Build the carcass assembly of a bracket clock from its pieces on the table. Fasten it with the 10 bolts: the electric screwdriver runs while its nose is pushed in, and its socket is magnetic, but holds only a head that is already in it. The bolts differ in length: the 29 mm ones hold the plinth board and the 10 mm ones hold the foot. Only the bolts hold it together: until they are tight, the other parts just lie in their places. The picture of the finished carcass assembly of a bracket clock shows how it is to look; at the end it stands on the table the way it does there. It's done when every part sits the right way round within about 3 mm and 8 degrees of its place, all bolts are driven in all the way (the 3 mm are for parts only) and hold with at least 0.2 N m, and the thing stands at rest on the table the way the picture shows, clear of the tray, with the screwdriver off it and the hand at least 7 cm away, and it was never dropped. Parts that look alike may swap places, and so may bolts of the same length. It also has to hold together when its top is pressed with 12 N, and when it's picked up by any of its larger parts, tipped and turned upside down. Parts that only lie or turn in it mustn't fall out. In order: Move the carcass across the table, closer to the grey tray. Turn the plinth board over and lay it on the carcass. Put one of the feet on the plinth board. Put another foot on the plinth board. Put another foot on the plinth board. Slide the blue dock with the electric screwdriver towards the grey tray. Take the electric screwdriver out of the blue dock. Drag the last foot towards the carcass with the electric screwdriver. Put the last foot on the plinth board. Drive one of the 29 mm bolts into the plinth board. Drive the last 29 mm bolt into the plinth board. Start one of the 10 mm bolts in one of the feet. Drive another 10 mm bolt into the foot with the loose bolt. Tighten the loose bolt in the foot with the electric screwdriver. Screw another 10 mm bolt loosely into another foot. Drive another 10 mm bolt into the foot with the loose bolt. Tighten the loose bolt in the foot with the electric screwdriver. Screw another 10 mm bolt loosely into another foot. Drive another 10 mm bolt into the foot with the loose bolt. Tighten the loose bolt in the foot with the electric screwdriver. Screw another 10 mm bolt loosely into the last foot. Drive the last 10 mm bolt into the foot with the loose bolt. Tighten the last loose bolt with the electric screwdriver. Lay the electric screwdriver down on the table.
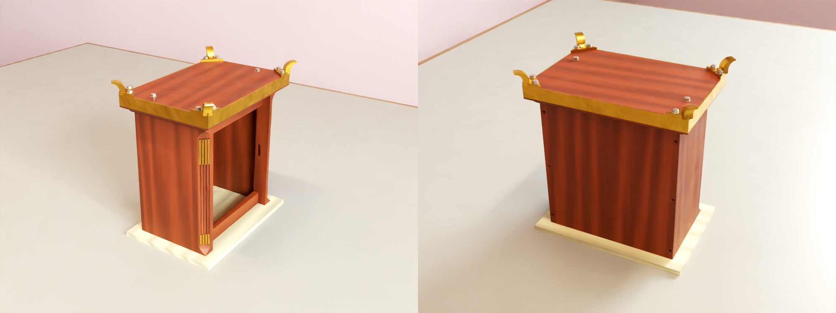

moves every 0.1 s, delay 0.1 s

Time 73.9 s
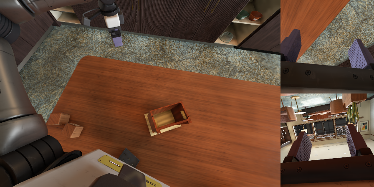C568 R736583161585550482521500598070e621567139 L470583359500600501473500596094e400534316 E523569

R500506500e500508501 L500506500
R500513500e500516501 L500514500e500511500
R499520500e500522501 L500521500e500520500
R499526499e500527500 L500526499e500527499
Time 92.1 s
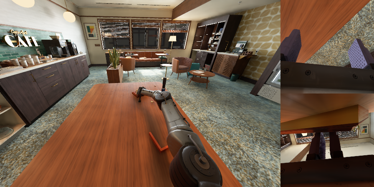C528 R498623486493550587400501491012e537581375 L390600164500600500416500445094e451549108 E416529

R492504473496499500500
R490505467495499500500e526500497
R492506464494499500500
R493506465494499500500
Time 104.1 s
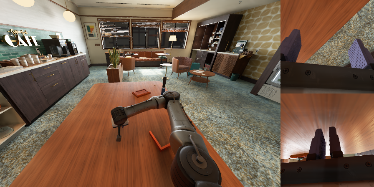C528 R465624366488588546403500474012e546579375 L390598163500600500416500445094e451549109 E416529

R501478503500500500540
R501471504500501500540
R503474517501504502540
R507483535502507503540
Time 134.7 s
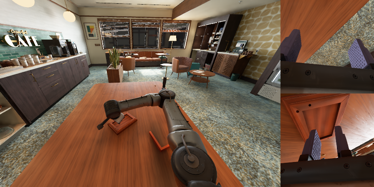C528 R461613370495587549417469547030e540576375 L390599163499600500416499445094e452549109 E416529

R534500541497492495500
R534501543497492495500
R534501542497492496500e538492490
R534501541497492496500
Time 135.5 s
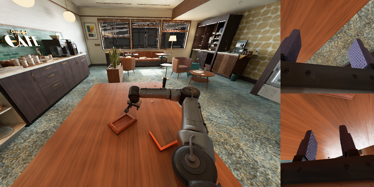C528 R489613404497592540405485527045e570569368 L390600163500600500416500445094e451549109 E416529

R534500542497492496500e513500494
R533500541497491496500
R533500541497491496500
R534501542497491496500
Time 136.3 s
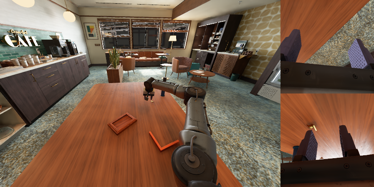C528 R518614439498595530400497503045e575568366 L390600163499600500416500445094e451549109 E416529

R518508529499495498500
R507514521
R500513512500499499500
R499507505
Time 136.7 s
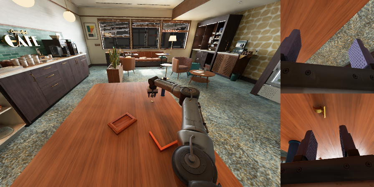C528 R526617452498596527400500496045e568570369 L390599163499600500416499445094e451549109 E416529

hold
R500500500
hold
hold
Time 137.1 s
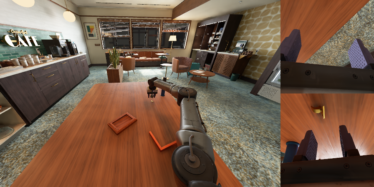C528 R526619453499596527400500495045e567571369 L390599163500600500416500445094e451549109 E416529

hold
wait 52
R500503502500499500460
R500509507500495500460
R499514510500493500460
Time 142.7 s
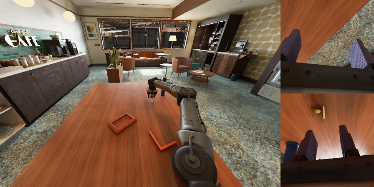C528 R526620454499596527400500494045e566571369 L390599163500600500416500445094e451549109 E416529

R499515510500492500500
R500513509501493500460
R501510507501495500500
R500508504
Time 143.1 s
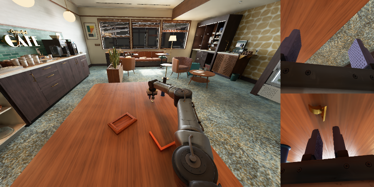C528 R526626458496596527401500483019e562573371 L390599163499600500416499445094e451549109 E416529

R500507502500499500500
R500507500
R500507500
R501506497
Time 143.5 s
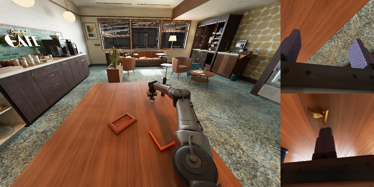C528 R526629459495596527402500482000e561574371 L390599163499600500416499445094e451549109 E416529

R501503493
R503501489
R504500488
R504500486
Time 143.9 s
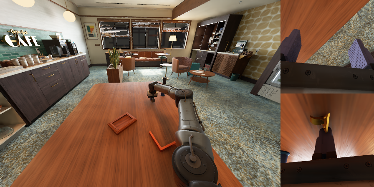C528 R527630456495596527402500482000e564574370 L390599163500600500416500445094e451549109 E416529

R504500483
R505501479
R507501475
R508500472e527496486
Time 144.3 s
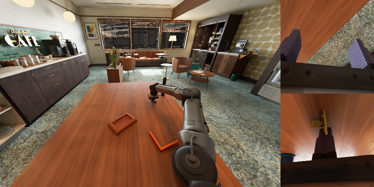C528 R529630448495596528402501482000e572571367 L390599163499600500416500445094e451549109 E416529

R508500471
R508501470
R507500470
R507501471
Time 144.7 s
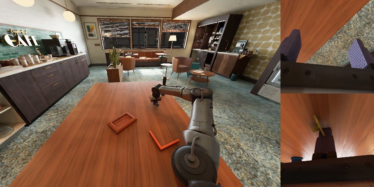C528 R532628435495596528402501482000e583567361 L390598163499600500416500445094e451548109 E416529

R507501471
R507501471
R508501470
R508500471e519496484
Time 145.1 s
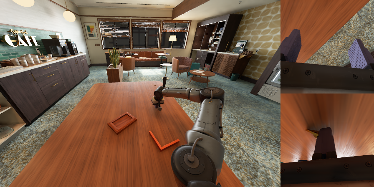C528 R535629423495596528402500482000e591563355 L390598163499600500416500445094e451548109 E416529

R508500471
R507500472
R507500471
R507499471
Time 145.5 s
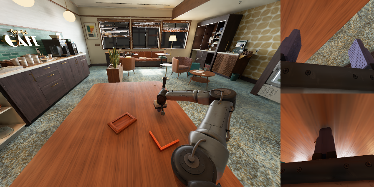C528 R538629411495596528402500482000e599562348 L390599163500600500416500445094e451549109 E416529

R508499471e516497482
R508500471
R507500472
R507500474
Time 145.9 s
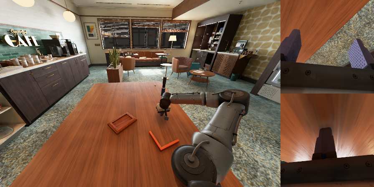C528 R541629398495596528402500482000e605560340 L390599163499600500416499445094e451549109 E416529

R505500480
R503501486
hold
hold
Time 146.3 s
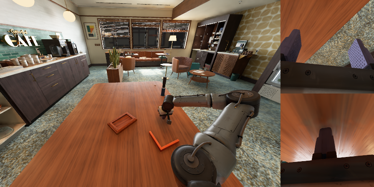C528 R543629390495596528402500482000e609557335 L390599163500600500416500445094e451549109 E416529

hold
hold
hold
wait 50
R500498500
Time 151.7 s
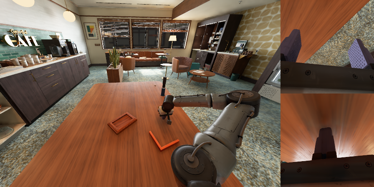C528 R543629391495596527402500482000e609557335 L390599163500600500416500445094e451549109 E416529

R500493501e502501498
R500488501
R500482500
R501479500
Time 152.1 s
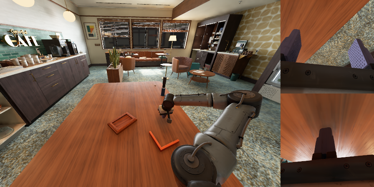C528 R543626391495596527402500482000e610557334 L390599163499600500416499445094e451549109 E416529

R501480500
R500485500
R500492499
hold
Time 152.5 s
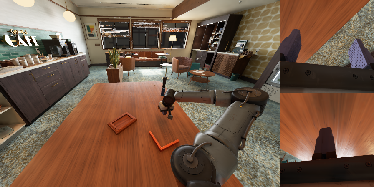C528 R543618391495596527402500482000e610554332 L390599163500600500416500445094e451549109 E416529

R500500500
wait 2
R500499500 L500499500
R500494500 L500494500e500494500
R500488500 L500487500e500487500
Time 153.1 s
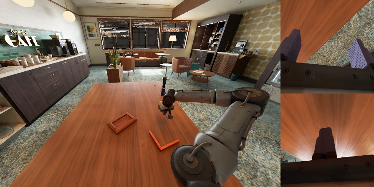C528 R543618391495596527402500482000e610553332 L390599163500600500416500445094e451549109 E416529

R500481500 L500481500e500480500
R500477500e501479501 L500477500e500476500
R500472500e501474500 L500472500e500471500
R500468500e501469501 L500469500e499468500
